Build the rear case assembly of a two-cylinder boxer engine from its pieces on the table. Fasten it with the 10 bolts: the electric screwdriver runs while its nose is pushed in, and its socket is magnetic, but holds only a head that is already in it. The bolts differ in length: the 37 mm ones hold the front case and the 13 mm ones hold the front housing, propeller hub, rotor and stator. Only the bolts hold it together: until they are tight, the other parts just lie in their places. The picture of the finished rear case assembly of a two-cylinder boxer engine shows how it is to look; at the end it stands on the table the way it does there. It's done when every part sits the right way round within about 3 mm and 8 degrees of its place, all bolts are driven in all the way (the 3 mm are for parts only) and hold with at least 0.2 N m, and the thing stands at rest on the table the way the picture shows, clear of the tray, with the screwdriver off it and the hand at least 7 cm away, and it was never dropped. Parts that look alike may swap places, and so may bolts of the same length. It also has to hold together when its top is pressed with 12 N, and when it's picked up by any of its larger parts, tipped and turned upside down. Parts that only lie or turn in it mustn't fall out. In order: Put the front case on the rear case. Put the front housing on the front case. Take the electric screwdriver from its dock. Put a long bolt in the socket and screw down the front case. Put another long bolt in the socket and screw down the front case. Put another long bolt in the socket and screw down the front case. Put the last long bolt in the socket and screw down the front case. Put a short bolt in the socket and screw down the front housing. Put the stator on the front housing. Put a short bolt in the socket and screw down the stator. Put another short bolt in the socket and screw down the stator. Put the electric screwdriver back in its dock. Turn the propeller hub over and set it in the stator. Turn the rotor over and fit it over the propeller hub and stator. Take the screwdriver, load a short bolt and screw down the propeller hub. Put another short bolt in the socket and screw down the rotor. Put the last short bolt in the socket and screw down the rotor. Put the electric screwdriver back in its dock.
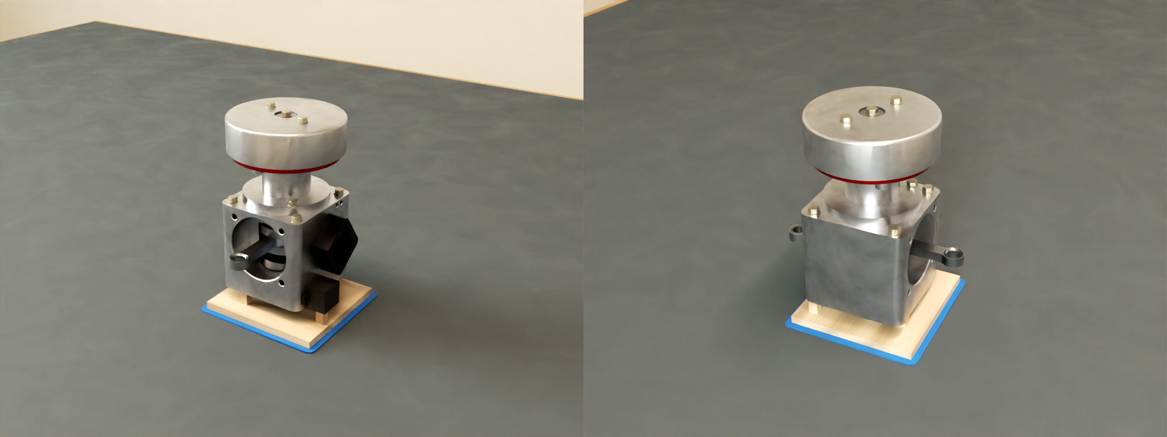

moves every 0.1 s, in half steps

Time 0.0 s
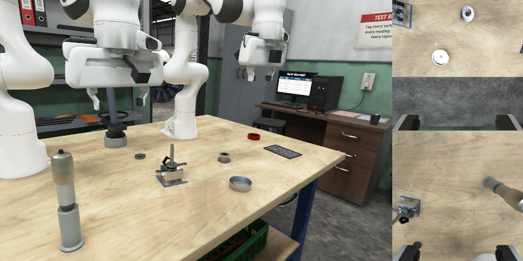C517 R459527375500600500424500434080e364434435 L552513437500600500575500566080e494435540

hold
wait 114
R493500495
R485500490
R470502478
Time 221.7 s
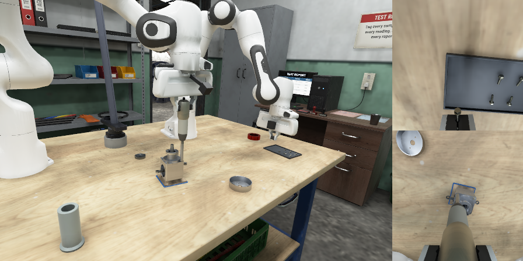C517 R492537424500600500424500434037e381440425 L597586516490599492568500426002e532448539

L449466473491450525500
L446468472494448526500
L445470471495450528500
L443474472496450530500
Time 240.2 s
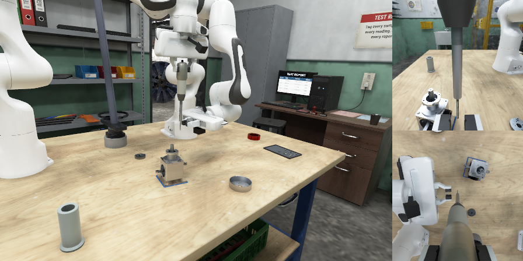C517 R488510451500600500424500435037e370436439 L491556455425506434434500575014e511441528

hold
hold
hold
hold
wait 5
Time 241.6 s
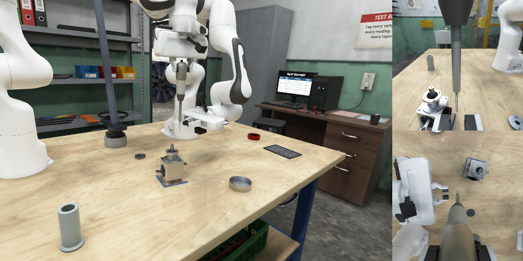C517 R488510450500600500424500434037e369436439 L493556455425507434434500575014e511441529

R478502469 L552508528513500486500
R472502458 L568512536517500481500
R469504451 L579514541519502476500
R470502446 L587516541520502473500
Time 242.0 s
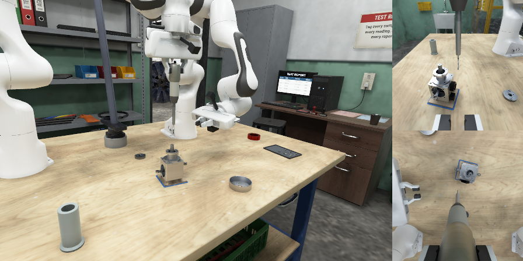C517 R482511441500600501425501434037e364435443 L507559463427525436434500575014e508438534

R471502447 L590516540522500474500
R473508455 L590516540524500473500
R478514464 L590516540524500473500
R483524473 L590518540523500471500
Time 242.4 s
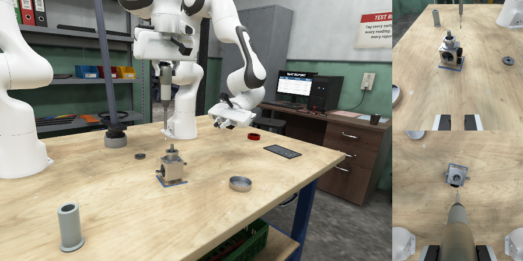C517 R477512433500600501425501434037e360435445 L523561471433545442434500575014e506437539

R489530481 L592516539523500471500
R495538491 L594516538524500473500
R499540498 L594518538524500473500
R501534502 L594520538524500473500
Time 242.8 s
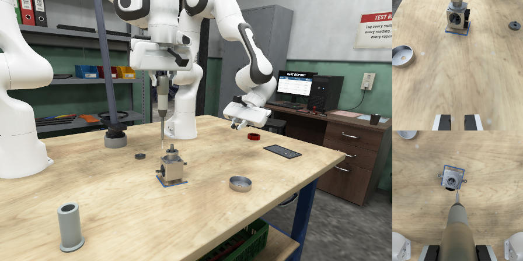C517 R475521429500600500424500435037e361435444 L545566480445568452434500576014e508437540

R503524501 L594518538521500472500
R502516499 L594520538521500472500
R499510498 L593522536524500473500
L592524534524500473500
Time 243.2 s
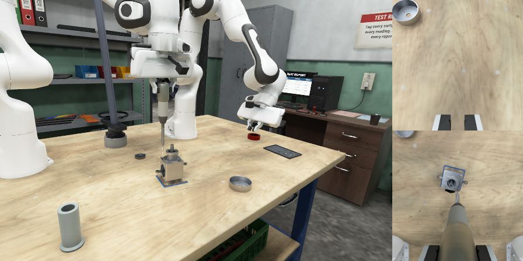C517 R475525429500600500424500435037e363435443 L565570488459584465435500576014e513439539

L592526534523500471500
L592528534523500471500
L590530535523500471500e541520491
L588536536523500471500
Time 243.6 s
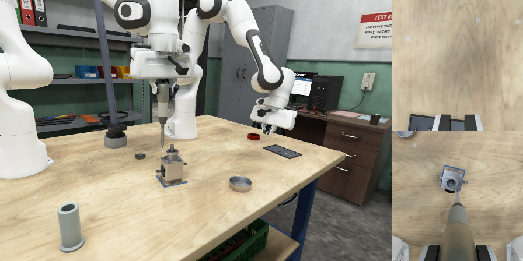C517 R475525429500600500424500435037e363435443 L584575496476595480435500576014e520442537

L585540534523500471500
L578546530522500474500
L566548525520502478500
L550544520515500482500
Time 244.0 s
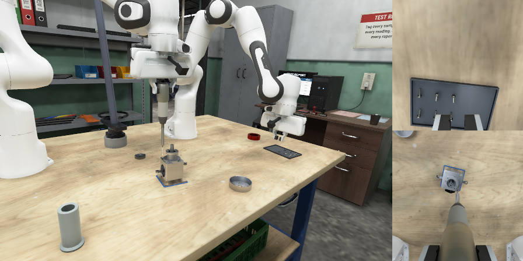C517 R475525429500600500424500435037e363435443 L600584503493600495435499576014e530448532

L532536512510500485500
L517526507
L505516502
L503506501501500497500
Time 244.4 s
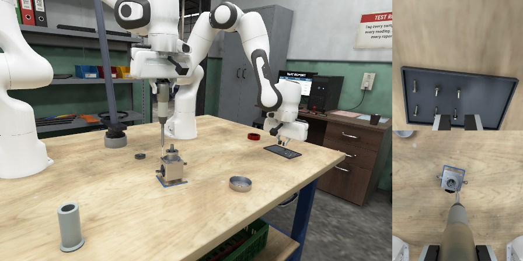C517 R475525429500600500424500435037e363435443 L605590505499600500435500576014e534452529

hold
hold
hold
hold
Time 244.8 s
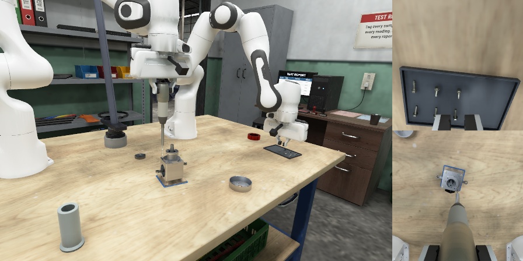C517 R475525429500600500424500435037e363435443 L605590505500600500435500576014e534452529

hold
hold
hold
hold
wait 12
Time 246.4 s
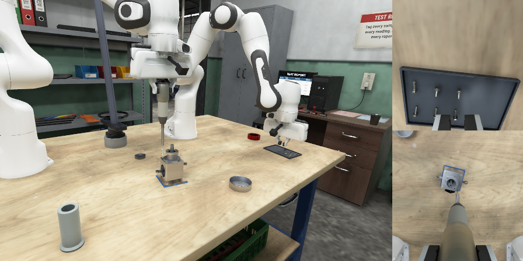C517 R475525429500600500424500435037e363435443 L605590505500600500435500576014e534452529

hold
hold
hold
hold
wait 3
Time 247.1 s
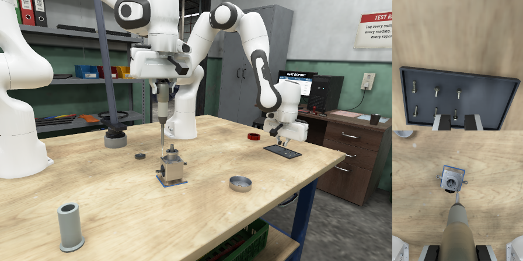C517 R475525429500600500424500435037e363435443 L605590505500600500435500576014e534452529

hold
hold
hold
hold
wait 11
